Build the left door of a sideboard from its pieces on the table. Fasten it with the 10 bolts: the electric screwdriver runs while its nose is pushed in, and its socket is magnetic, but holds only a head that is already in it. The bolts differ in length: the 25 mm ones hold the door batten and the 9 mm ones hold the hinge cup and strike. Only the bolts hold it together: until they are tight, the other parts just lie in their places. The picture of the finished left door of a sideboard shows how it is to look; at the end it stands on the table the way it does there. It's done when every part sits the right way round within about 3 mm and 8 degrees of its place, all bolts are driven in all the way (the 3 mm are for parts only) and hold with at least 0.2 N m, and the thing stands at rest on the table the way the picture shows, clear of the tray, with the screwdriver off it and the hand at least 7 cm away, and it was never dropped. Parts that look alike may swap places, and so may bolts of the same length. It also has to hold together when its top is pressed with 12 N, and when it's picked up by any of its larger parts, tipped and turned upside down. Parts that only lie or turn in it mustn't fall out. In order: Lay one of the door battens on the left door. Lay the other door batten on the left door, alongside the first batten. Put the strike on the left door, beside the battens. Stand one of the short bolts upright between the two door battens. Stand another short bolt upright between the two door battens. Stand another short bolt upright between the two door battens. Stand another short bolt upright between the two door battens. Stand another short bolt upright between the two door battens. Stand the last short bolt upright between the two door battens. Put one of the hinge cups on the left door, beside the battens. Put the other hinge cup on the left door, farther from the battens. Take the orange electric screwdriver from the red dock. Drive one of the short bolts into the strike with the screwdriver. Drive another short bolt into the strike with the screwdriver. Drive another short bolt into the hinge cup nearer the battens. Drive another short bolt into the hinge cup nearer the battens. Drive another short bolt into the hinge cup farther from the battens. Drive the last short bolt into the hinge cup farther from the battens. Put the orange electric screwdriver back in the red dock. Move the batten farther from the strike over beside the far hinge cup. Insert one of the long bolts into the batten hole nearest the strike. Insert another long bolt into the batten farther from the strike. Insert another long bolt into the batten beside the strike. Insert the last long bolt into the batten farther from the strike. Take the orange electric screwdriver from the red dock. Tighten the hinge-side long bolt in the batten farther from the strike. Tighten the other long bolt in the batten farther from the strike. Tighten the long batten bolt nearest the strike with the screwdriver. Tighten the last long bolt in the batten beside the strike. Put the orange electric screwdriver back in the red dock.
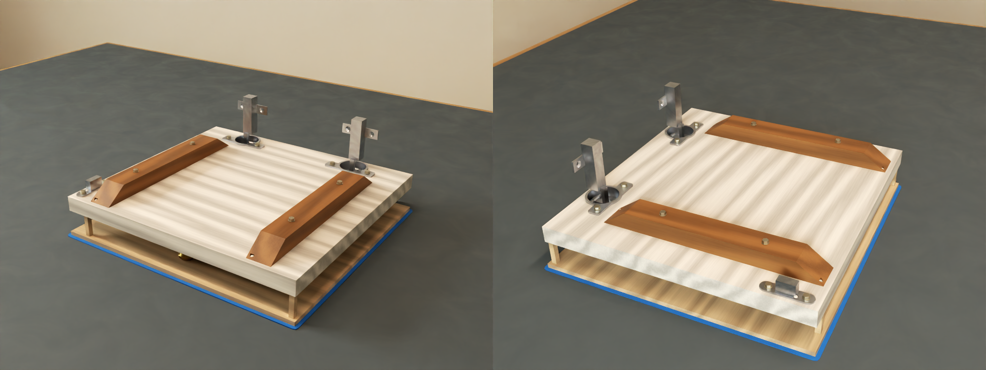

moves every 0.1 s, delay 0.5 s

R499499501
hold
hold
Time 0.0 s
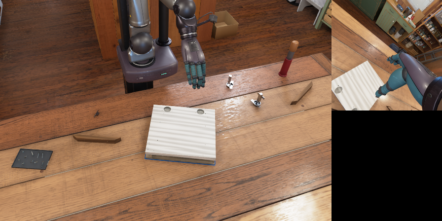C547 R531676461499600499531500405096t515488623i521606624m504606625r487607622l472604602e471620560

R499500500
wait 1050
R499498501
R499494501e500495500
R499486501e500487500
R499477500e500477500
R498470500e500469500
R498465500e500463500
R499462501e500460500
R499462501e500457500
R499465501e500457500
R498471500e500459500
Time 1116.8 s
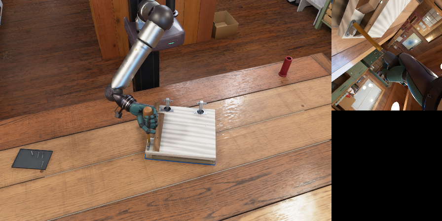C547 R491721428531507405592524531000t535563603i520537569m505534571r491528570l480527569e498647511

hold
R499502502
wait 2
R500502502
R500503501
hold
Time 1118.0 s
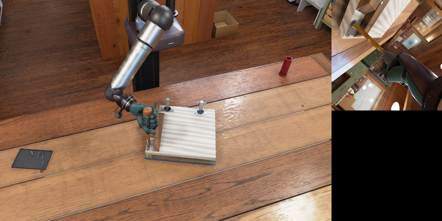C547 R491722427531507405592524531000t535563603i520537569m506534571r492528570l480527570e498648511

Ri500508488
R500503502
hold
hold
Rl498514478
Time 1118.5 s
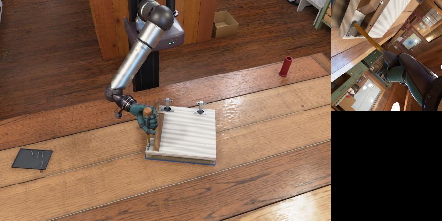C547 R491722428531507405592524531000t535563603i520537569m506534571r491528570l479527569e498648511

hold
Rm498508485
Ri501508488
R499503501
hold
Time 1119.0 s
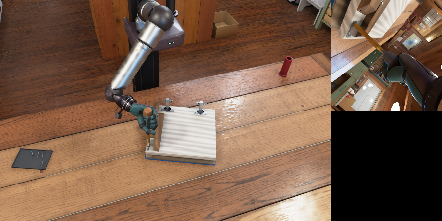C547 R491722428531507405592524531000t535563603i519537569m506534571r491528570l479527569e498648511

hold
hold
hold
hold
R500502502
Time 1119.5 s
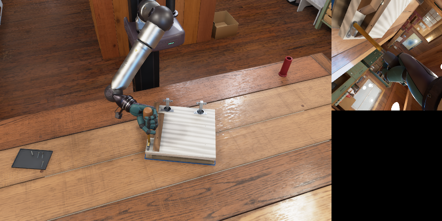C547 R491722427531507405592524531000t535563603i520537569m505534571r491528570l480527569e498648511

hold
Rm499508485
Rl497513478
hold
hold
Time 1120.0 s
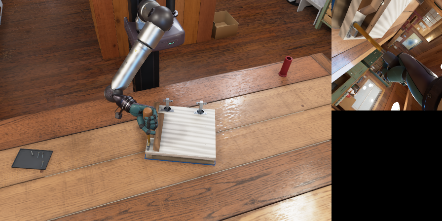C547 R491722428531507405592524532000t535563603i520537570m505535571r491528570l480527570e497648510

Ri502507488
hold
Rl498513478
hold
R499500502
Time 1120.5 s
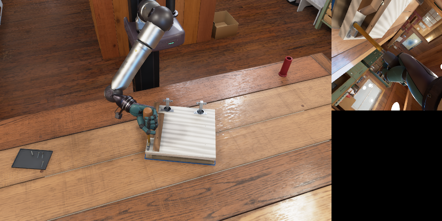C547 R491722428531507405592524531000t535563603i520537569m505535571r491528570l479527570e498648511

R499499502i501507488
R499498501500500500500
R500497501501500500500
R500496501
R500495502
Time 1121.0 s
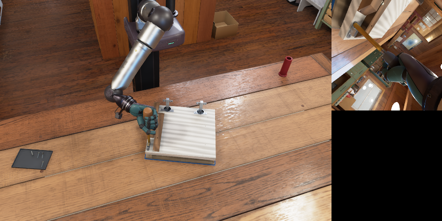C547 R491722428531507405592524531000t535563603i520537569m506535571r491528570l480527570e498648511

R500493502i500507487
R500490502
R500490501
R499490501
hold
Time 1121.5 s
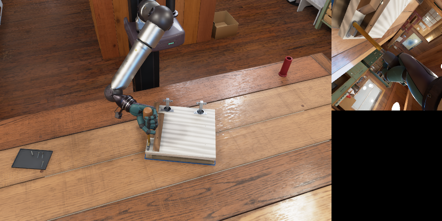C547 R491722427531507405592524532000t535563603i520537569m506535571r491528570l480527570e498648511

hold
R500498501
hold
Rm498508485r498514478
hold
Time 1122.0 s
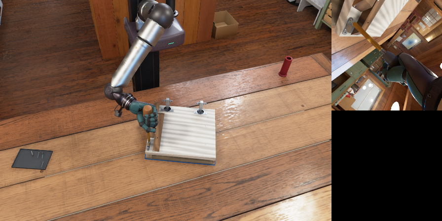C547 R491718428531507405592524531000t535563603i520536569m506535571r491528570l480527570e498645512

Ri501508488
hold
hold
hold
Rl498513477
hold
hold
hold
hold
hold
hold
hold
hold
hold
hold
Rr498514479l497513478
hold
hold
hold
hold
Rl498514478
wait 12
Rl497513478
hold
hold
hold
hold
hold
hold
hold
hold
hold
Rl498514478
hold
hold
hold
hold
hold
hold
hold
hold
hold
hold
Rl497513479
hold
hold
hold
Rm498508484
Rr499514479
hold
hold
hold
Rr498514479
hold
hold
Rl498514478
Ri500508489
hold
hold
hold
hold
hold
Rm498508485l497513478
Ri501508488
hold
hold
hold
hold
hold
hold
hold
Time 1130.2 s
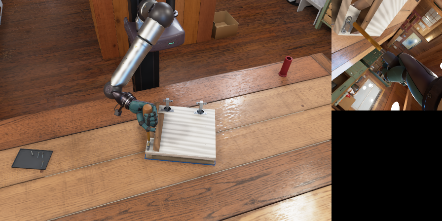C547 R491718428531507405592524532000t535563603i520537569m505534571r491528570l480527569e498645512

Rl498513478
Rr498514479
hold
hold
hold
hold
Rm499508485
Ri501507488
hold
hold
hold
hold
Rm498508485
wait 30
Rr498514480
hold
hold
hold
hold
hold
hold
hold
hold
hold
hold
Ri501507487r498514479
hold
hold
hold
hold
hold
hold
hold
hold
hold
hold
hold
hold
Ri500508488
Rl497513477
hold
hold
hold
hold
hold
hold
Ri501508488
hold
hold
Rl498514478
hold
hold
hold
hold
hold
hold
hold
hold
hold
hold
hold
Rl497513478
hold
hold
hold
Rr499514479
hold
hold
Rl498514478
Ri501508488
Rr498514479
hold
hold
hold
hold
hold
hold
hold
Rl497513478
hold
R500495501
R500487502
R503479509
R509475524
R515479537500500500500
R517487545
R515498542r498514479
R510508530
R505515517l498514478
R502517507
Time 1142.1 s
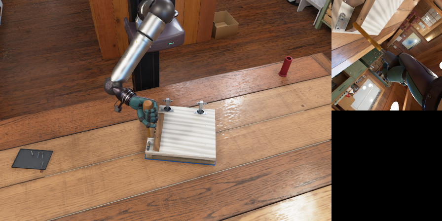C547 R493711434531507405592524531000t535563603i520537569m505534571r491528570l480527569e501637517

R500514503
R499508502
hold
hold
hold
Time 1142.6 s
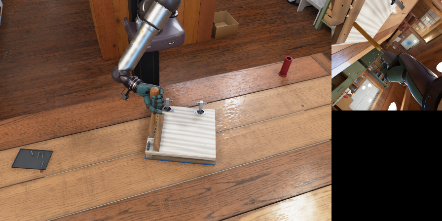C547 R497714446531507405592524531000t535563603i520537569m505534571r491528570l480527569e504634520

hold
hold
hold
hold
hold
hold
Rl497513479
hold
hold
hold
hold
hold
hold
hold
Rm498508486
hold
Rl498513478
hold
hold
hold
hold
hold
hold
hold
hold
hold
Rm498508485
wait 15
R500500500
R501502499
hold
hold
R499500500
R500501501500500500500
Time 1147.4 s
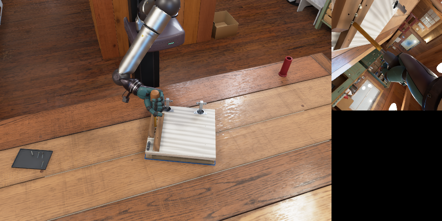C547 R497716446531507405592524531000t535563603i520537569m505535571r491528570l480527570e504636519

R500502501
R500502501
R499504501499500500500m499508485
R499505501
R499505501
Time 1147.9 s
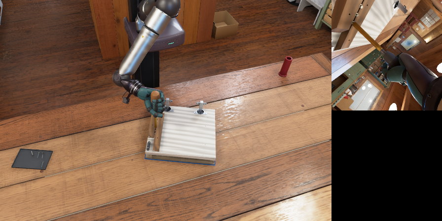C547 R498717445531507405592524531000t535563603i520537569m505535571r491528570l480527570e504637518

hold
hold
hold
R499500501
R499498501500501500500
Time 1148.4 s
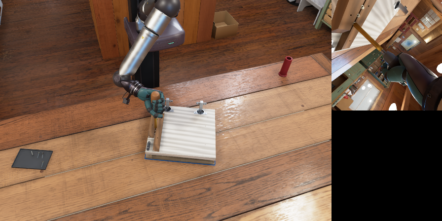C547 R498718445531506405592524531000t535563603i520537569m506535571r491528570l480527570e504638518

R499496501e503501501
R500496501
R500494501
R500492501
R499490501m498508485
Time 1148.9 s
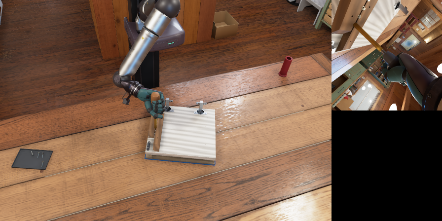C547 R498718445531507405592524531000t535563603i520537569m506535571r491528570l480527570e504638518

R500490501
R500491501
hold
hold
hold
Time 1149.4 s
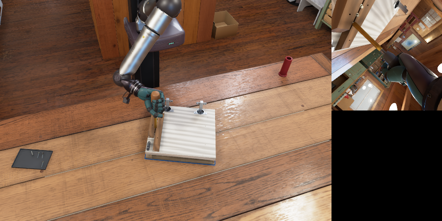C547 R498716445530506405592524531000t535563603i520537569m506535571r491528570l480527570e505636519

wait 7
Rl497513478
hold
hold
hold
Ri501508489
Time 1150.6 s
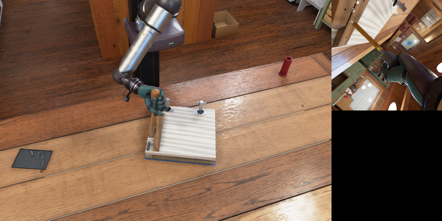C547 R498714445530506405592524531000t535563603i520537569m505535571r491528570l480527569e505635520

Rl498513478
hold
hold
hold
hold
hold
hold
hold
Ri501507488
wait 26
Rr498513478
hold
hold
hold
hold
hold
Ri500507488
hold
hold
Rr498514479
hold
hold
hold
hold
hold
Ri501507487
hold
hold
hold
hold
hold
hold
hold
hold
hold
hold
hold
hold
hold
hold
Ri501507488
hold
hold
hold
Rl498514477
hold
hold
hold
hold
hold
hold
hold
hold
Rl498513478
hold
Rl497513478
hold
R499497500
R498490498
R497483494
R493481480i500508488r499514480l498514478
R490485465501499500500
R485493453
R483501450
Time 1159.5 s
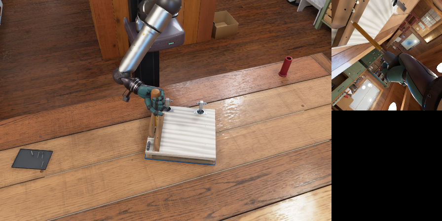C547 R498714445530506405592524531000t535563603i520537569m505534571r491528570l479527569e505635520

R484509454
R488515462
R492519475
R496520487i501508488
R498518496
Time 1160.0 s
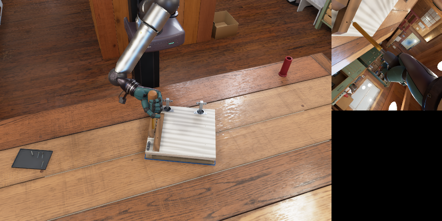C547 R494708432531507405592524532000t535563603i519537569m505535571r492528570l480527569e501638517

R500516500r498514480
R500509501
hold
R499500501
hold
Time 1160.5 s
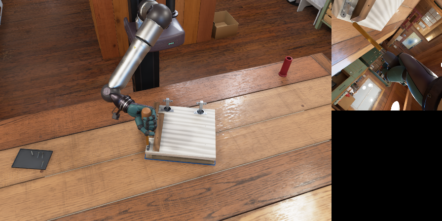C547 R490716419531507405592524532000t535563603i520537569m505535571r492528570l480527569e496648510

hold
hold
hold
hold
Rl497513479
hold
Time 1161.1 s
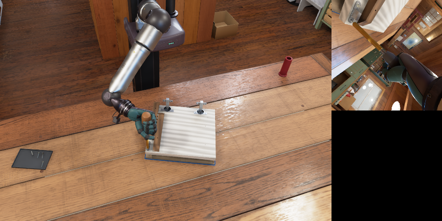C547 R490719419531507405592524531000t535563603i520537569m505535571r491528570l479527569e495650509

Rr498514480
hold
hold
hold
hold
hold
hold
Ri502507488
Rl498514478
hold
hold
hold
Ri501508488
hold
hold
hold
Ri500508488
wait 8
Rl497513479
hold
hold
Ri501508488
hold
hold
hold
hold
hold
hold
Rl498514478
hold
R500499502r497514480
R501498503
hold
R500498502
R499500502
Rr498514480
R500501501
hold
R500500501l497513478
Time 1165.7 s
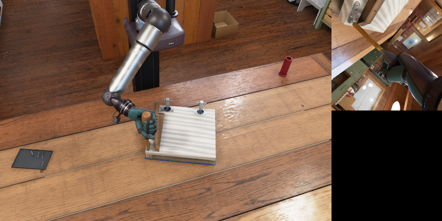C547 R490719419531507405592524531000t535563603i520537569m505535571r491528570l480527569e496650510

hold
Rr499514479
R500499501
hold
Rl498514478
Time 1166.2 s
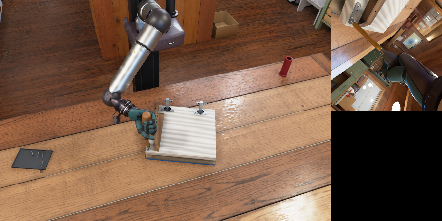C547 R490720419531507405592524531000t535563603i520537569m505535571r491528570l479527569e495650509

hold
Rm499508485
Ri502507488
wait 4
Ri501507488r498514480
R500499502501500500500m498508485
hold
Ri500508488
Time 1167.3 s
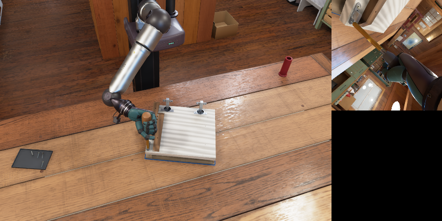C547 R490720419531506405592524531000t535563603i520537569m506535571r492528570l480527569e495650509

hold
hold
hold
Rr498514480
Rl497513478
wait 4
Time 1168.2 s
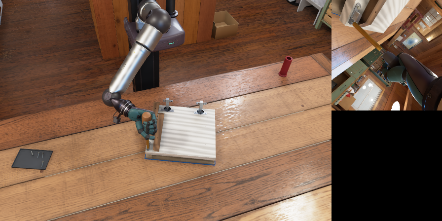C547 R490720419531506405592524531000t535563603i520537569m505535571r491528570l480527569e495650509

hold
hold
hold
hold
hold
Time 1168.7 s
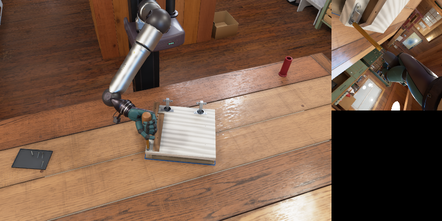C547 R490720419531506405592524531000t535563603i520537569m505535571r491528570l479527569e495650509

hold
Rl498514478
Ri501507488
hold
hold
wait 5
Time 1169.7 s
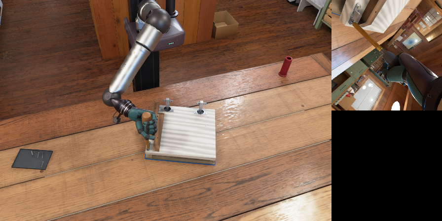C547 R490720419531506405592524531000t535563603i520537569m505535571r491528570l480527569e495650509

hold
hold
hold
hold
hold
hold
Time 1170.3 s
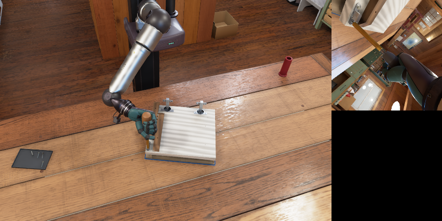C547 R490720419531506405592524531000t535563603i520537569m505535571r491528570l480527569e495650509

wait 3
R499499501l497513478
R499500501500500499500
R499502501
R500503501r498514479
R500503501500500500500
R500502501
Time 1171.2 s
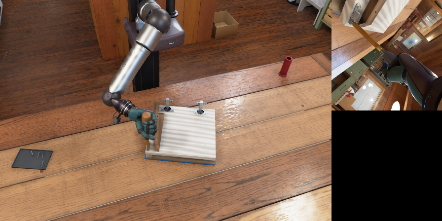C547 R490720419531506405592524531000t535563603i520537569m505535571r491528570l480527569e495650509

hold
hold
hold
hold
Rl498514478
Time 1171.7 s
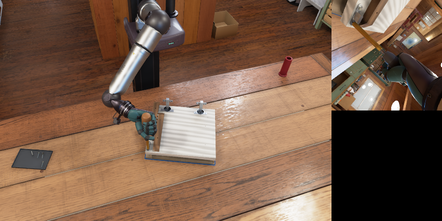C547 R490721419531506405592523531000t535563603i520537569m505535571r491528570l479527569e495651509

R500502502
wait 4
R500502501
hold
R500503501
hold
hold
R500503502
hold
hold
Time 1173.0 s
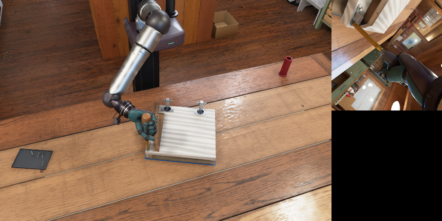C547 R490721419531506405592524531000t535563603i520537569m505535571r491528570l480527569e495651509

R500503502r498514480
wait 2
R499503502
Rl497513478
R499503502
hold
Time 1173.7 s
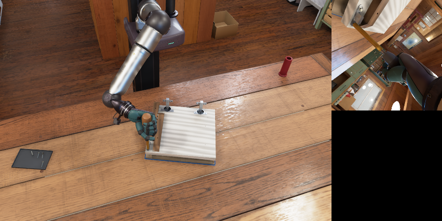C547 R490721419531506405592524532000t535563603i520537569m505535571r491528570l480527569e495651509

R499504502
hold
hold
R500503502l498514478
hold
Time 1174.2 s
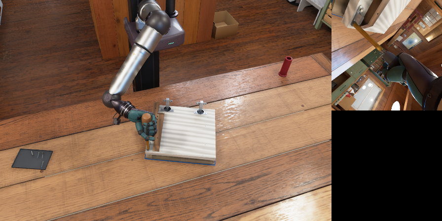C547 R490722419531506405592524531000t535563603i520537569m505535571r491528570l479527569e495652509

R500504502r499514480
hold
hold
R500503502
hold
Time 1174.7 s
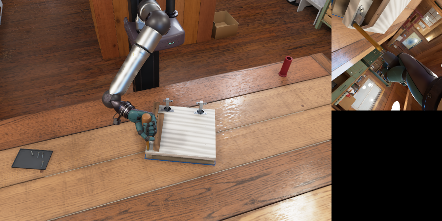C547 R490722419531506405592524531000t535563603i520537569m505535571r491528570l479527569e495652509

hold
hold
hold
hold
hold
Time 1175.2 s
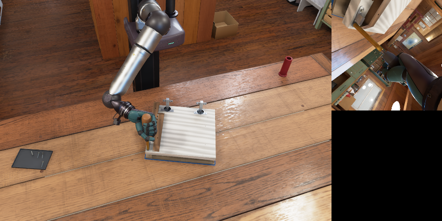C547 R490722419531506405592524531000t535563603i520537569m505535571r492528570l480527569e495652509

hold
hold
hold
Rr498514479
hold
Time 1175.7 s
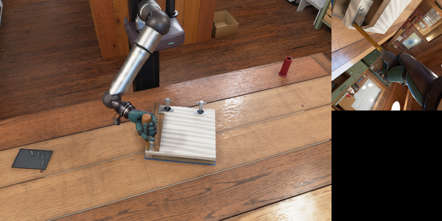C547 R490722419531506405592524532000t535563603i520537569m505535571r492528570l480527569e495652509

R500503502
hold
hold
hold
hold
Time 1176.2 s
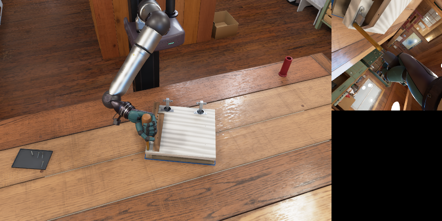C547 R490722419531506405592524532000t535563603i520537569m505535571r491528570l479527569e495652509

hold
R500503502
hold
hold
hold
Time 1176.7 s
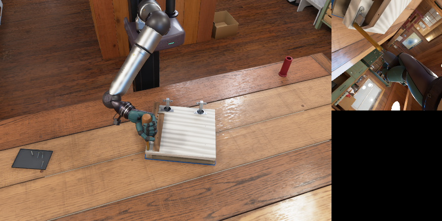C547 R490722419531506405592524532000t535563603i520537569m505535571r491528570l479527569e495652509

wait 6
Rm499508485
hold
R500502502
R500500502
R500499502
R500498502501501500500
R500498502
R500497502
R500495502
R500492502
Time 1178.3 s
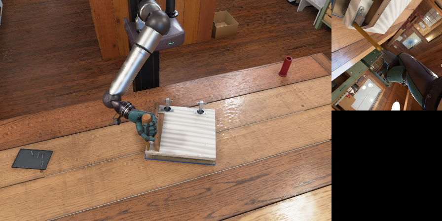C547 R490722419531506405592524532000t535563603i520537569m506535571r491528570l479527569e495652509

R500489502
R500487502
R499491502
hold
hold
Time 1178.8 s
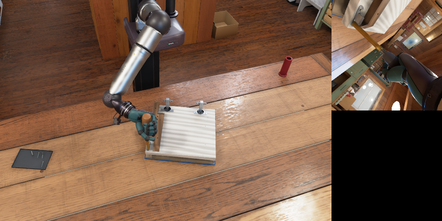C547 R490721419530506405592524531000t535563603i520537569m506535571r491528570l480527569e495651509

R500498501
Rl497513478
hold
R500499501
hold
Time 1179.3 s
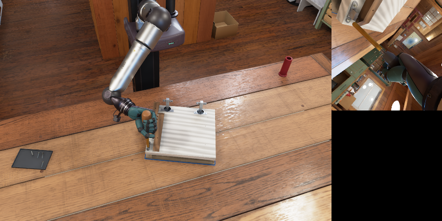C547 R490718420530507405592524531000t535563603i520537569m506535571r491528570l480527569e496649510

Rm498508485
hold
Rl498514478
hold
hold
hold
hold
hold
hold
hold
hold
hold
Rl497513478
hold
Ri501507487
hold
hold
hold
hold
Rl498514478
Rr498514478
hold
hold
hold
Ri500507488r498514479
hold
hold
hold
hold
hold
hold
hold
Rl497513478
hold
Ri501507488
hold
hold
hold
Rl498514478
hold
hold
hold
hold
hold
hold
hold
hold
hold
hold
hold
hold
hold
Rr498514480
hold
hold
hold
hold
hold
Rl497513478
hold
hold
hold
hold
Rr499514480
Rl498514478
hold
hold
hold
hold
Rr498514480
hold
hold
hold
hold
hold
hold
hold
hold
hold
hold
Rr498514480
hold
hold
hold
hold
hold
hold
hold
hold
hold
hold
Rl497513478
hold
hold
hold
hold
hold
hold
hold
hold
Rl498514478
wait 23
Rl497513478
hold
hold
hold
hold
hold
hold
hold
hold
Rl498514478
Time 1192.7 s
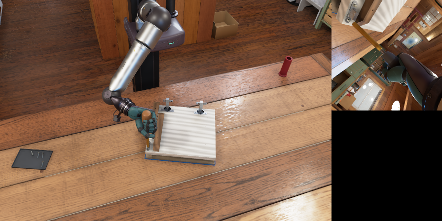C547 R490718420530507405592524531000t535563603i520537569m505535571r491528570l480527569e496648510

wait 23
Rl497513479
hold
hold
hold
hold
hold
hold
hold
hold
Rl498514478
hold
hold
hold
hold
hold
hold
hold
hold
hold
hold
hold
hold
hold
hold
hold
hold
hold
hold
R500493501
R500485500i501508489
R501475506
R504467516l497513478
R507468531
R510473545500499500500e517467523
R511482556i501507488
R512488562
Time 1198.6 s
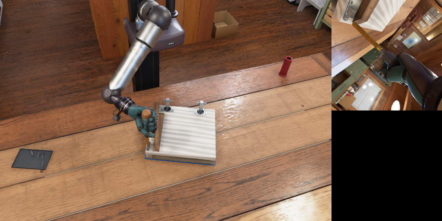C547 R490713420530506405592524531000t535563603i520537570m505535571r491528570l480527569e496646511

R512494564
R513498564
R512507558
R510516549
R505523534l498514478
